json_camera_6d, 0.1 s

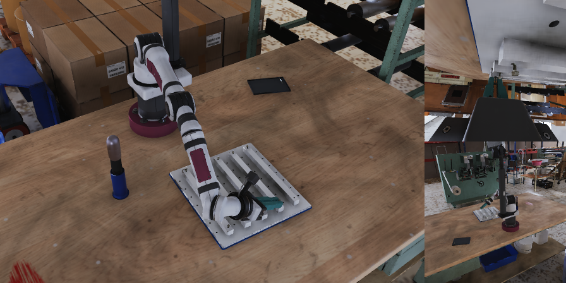R 176 167 1232, 70 5 72, -59 -54 61, 6. Camera 968, 3 -76 -65
{"arm": {"position": [0.176, 0.167, 1.232], "rotation": [-0.412, 0.843, 0.346, -0.586, -0.536, 0.607], "gripper": 0.006}}

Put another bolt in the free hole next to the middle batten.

{"arm": {"position": [0.176, 0.167, 1.232], "rotation": [-0.412, 0.843, 0.346, -0.586, -0.536, 0.608], "gripper": 0.020}}
